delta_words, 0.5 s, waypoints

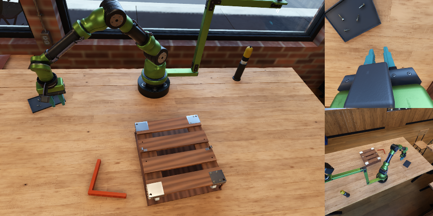R -395 704 633, -3 99 10, 93 -1 36, 28. Camera 778, 6 74 67, 100 -8 0

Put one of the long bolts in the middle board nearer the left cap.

R left 70 down 26 away 47 tipnear 2 cw 29
